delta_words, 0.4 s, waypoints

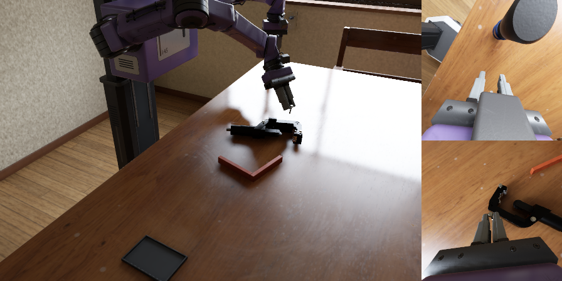R 250 522 1052, 33 77 -55, -87 2 -50, 11. L 249 461 1425, 1 100 1, 100 -1 0, 30. Camera 600, -1 53 85, 100 1 0

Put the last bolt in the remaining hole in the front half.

R right 6 down 3 near 11 tipaway 0 close 3 L right 0
